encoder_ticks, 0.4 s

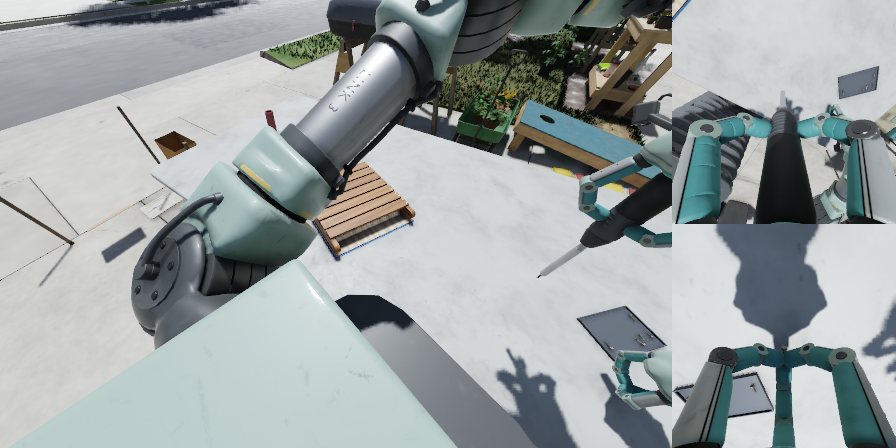R joints 65 43 -70 86 -145 111 76, 542 -291 791, 0 0 -100, -31 95 0, 0, tips 0 -8 133, 6 4 133, -6 3 132. L joints 121 3 -104 71 -88 107 15, 504 -43 1108, -3 -4 -100, 97 -24 -2, 28, tips 0 22 132, 19 -11 133, -18 -11 132. Torso joints 323. Base. Head 50 50. Camera 76 57 1352, 40 49 -77, 77 -64 0
2786,2536,1254,3027,403,3310,2908,0,0,-8,133,6,4,133,-6,3,132,3429,2081,859,2850,1042,3265,2223,28,0,22,132,19,-11,133,-18,-11,132,323,0,0,2048,2617,2622

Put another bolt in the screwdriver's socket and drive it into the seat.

2797,2538,1252,3032,405,3321,2906,0,0,-4,130,1,1,129,-1,0,129,3430,2101,861,2877,1037,3253,2224,13,1,5,121,-3,5,113,-4,-3,123,323,0,0,2048,2616,2622
